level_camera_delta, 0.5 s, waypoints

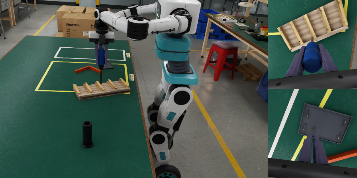R -203 677 1767, -1 100 0, 40 0 -92, 6. L -141 522 1309, 0 100 0, 98 0 17, 35. Base. Camera 724, 3 46 89, 100 -7 0

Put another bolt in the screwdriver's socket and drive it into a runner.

R500500500500500500502 L502513501500500500465 B500500500
